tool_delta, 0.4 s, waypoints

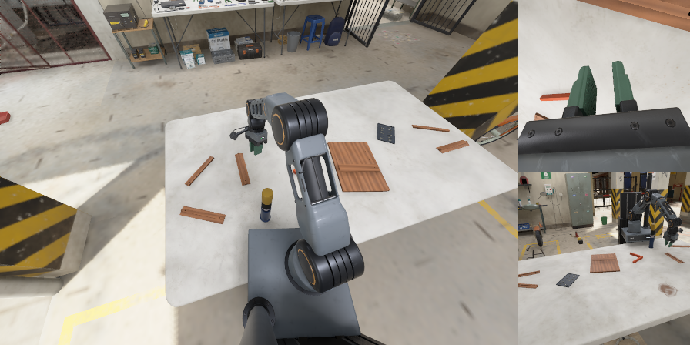R -14 602 521, -2 96 -27, -59 20 78, 23. Base. Camera 733, 0 83 55, 100 0 0

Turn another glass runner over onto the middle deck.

R524512525513511449500
